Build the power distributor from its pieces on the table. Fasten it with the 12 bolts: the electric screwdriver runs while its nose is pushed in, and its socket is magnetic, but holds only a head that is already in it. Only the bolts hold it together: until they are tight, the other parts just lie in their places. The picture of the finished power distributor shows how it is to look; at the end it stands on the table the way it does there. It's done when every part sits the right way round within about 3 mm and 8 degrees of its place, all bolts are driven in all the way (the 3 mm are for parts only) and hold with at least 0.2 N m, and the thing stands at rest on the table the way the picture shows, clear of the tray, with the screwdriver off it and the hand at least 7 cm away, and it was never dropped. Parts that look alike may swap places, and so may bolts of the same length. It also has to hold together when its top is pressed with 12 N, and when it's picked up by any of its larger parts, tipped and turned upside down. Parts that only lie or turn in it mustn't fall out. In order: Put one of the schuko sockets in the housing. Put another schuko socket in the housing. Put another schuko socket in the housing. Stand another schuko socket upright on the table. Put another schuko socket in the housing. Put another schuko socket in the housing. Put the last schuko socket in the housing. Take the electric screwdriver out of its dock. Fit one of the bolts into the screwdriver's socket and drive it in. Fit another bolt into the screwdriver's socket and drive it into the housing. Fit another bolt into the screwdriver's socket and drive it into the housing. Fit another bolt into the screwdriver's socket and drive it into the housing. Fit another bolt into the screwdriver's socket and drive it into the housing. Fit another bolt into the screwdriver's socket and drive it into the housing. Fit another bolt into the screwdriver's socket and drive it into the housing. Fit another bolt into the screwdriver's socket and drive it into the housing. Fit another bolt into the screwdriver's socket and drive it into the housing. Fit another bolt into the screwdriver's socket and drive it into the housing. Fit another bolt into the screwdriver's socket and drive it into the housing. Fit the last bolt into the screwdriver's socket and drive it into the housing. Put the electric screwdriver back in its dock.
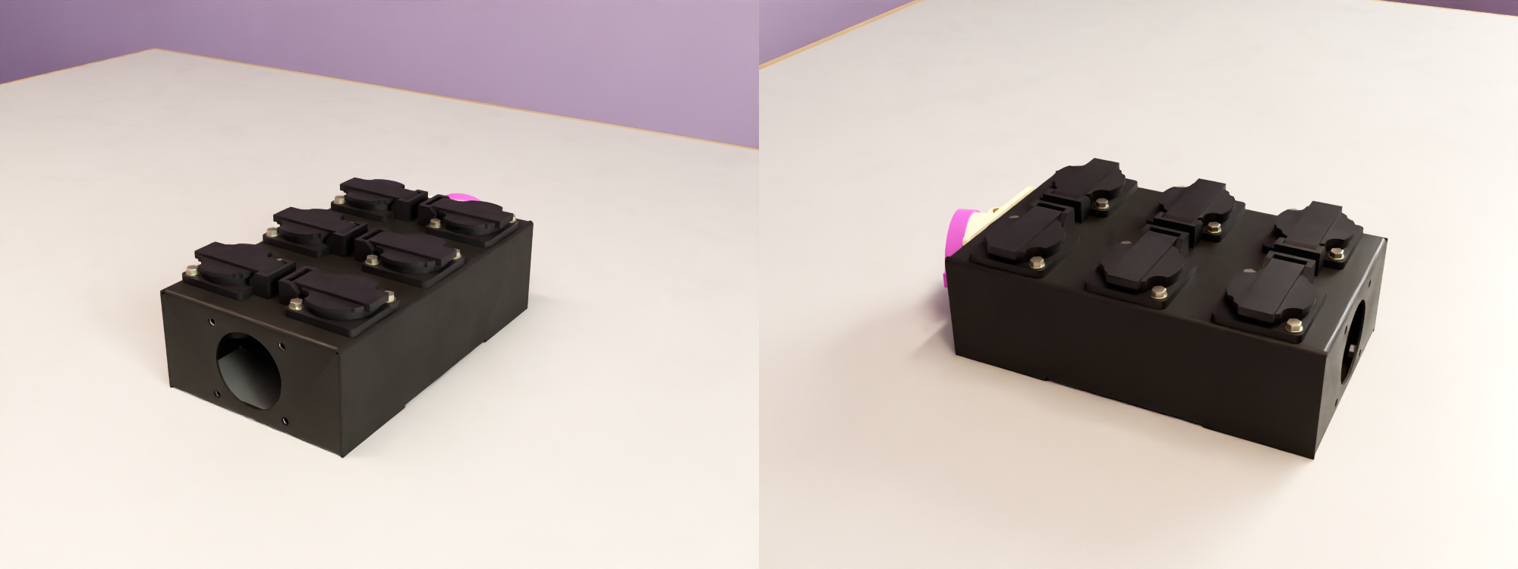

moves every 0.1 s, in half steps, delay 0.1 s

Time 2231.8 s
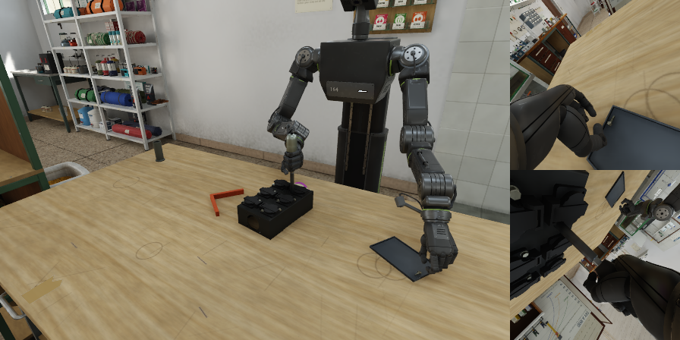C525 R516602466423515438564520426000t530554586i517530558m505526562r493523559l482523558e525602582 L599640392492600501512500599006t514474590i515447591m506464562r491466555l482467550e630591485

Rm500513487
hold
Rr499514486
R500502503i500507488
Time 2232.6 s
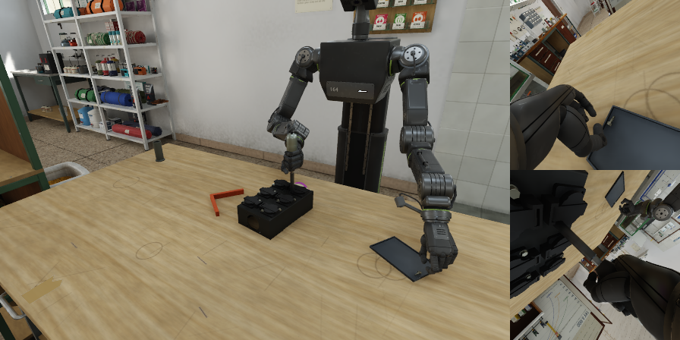C525 R516602466423515438564520426000t530554586i517531558m505526562r493523559l482523558e525602582 L599641392492600501512499599006t514474590i515447591m506464562r491466555l482467550e630591485

hold
Rm499513487r498514486
hold
hold
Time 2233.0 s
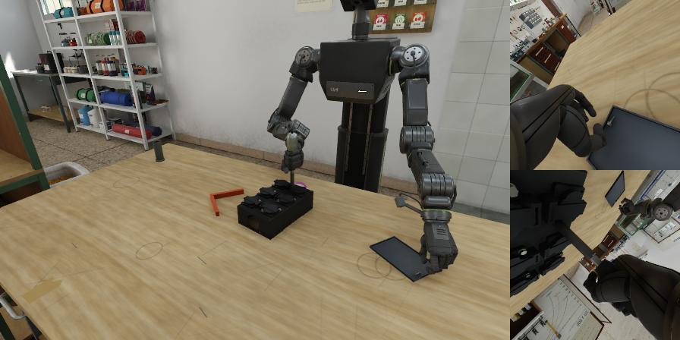C525 R517601466423514438563521425000t530554586i517531558m505526562r493523559l482523558e525602582 L599641392492600501512499599006t514474590i515447591m506464562r491466555l482467550e630591485

hold
hold
hold
hold
hold
hold
hold
hold
hold
hold
Rm500513487
hold
hold
hold
hold
hold
hold
hold
Rr498514485
hold
hold
hold
hold
hold
hold
hold
hold
Rr498514486
hold
hold
hold
hold
hold
hold
hold
hold
hold
hold
hold
hold
Rr499514486
hold
hold
hold
hold
hold
hold
Rr498514486
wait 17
Rm499513486
hold
hold
hold
hold
hold
Rm500513487
hold
hold
hold
hold
hold
hold
hold
hold
hold
Ri501506487
hold
hold
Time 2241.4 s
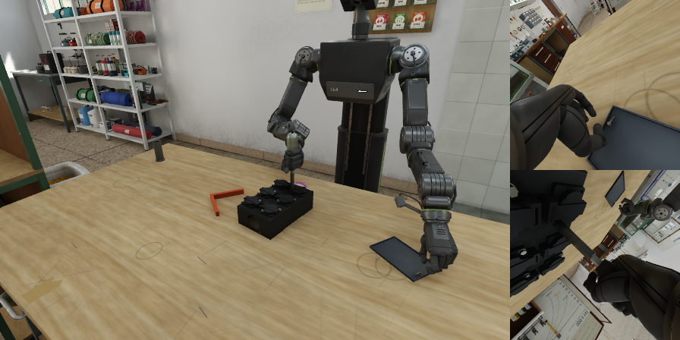C525 R517601466423514438563521425000t530554586i517530558m505526562r493523559l482523558e526602582 L599641392492600501512499599006t514474590i515447591m506464562r491466555l482467550e630591485

hold
hold
hold
hold
hold
hold
hold
Ri500507488
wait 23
Rm500513488
hold
hold
hold
hold
hold
hold
Rm499513487
hold
hold
Lt500502500i499499500
L498502504
L496504505500502500500i500499500
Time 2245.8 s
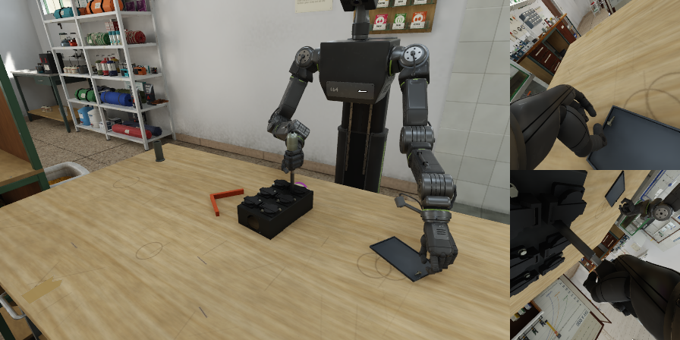C525 R517601466423514438563521425000t530554586i517530558m504526562r493523559l482523558e526602582 L599641392492600501512499599007t514475590i515447591m506464562r491466555l482467550e630591485

L495508506500504500500
L493510508
Rm500513487 L494510505500504500500
L494510505
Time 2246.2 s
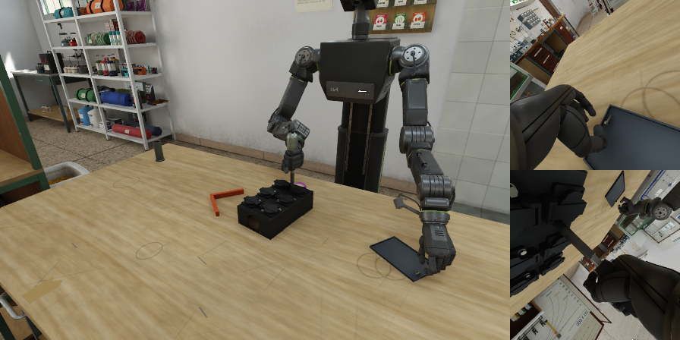C525 R517601466423514438563521425000t530554586i517530558m504526562r493523559l482523558e526602582 L598642393492600502514499599008t514476590i515446591m506464562r491466555l482467550e630591486

L494510505500504500500
L492512506
L494510505
L498510504
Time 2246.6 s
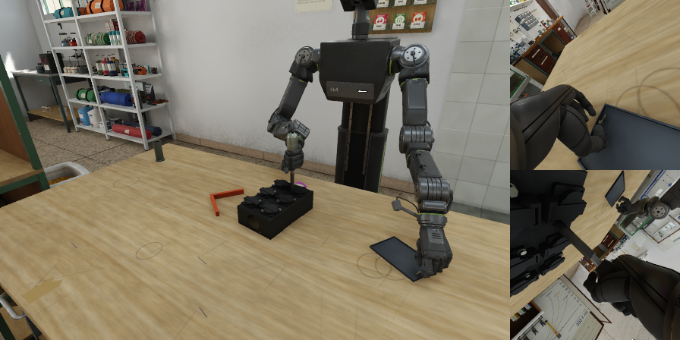C525 R517601466423514438563521425000t530554586i517530558m505526562r493523559l482523558e526602582 L597645393492600502516499599008t514476590i515446591m506464562r491466555l482467550e630591485

L500508503
L500508503
L500506503
L500506503
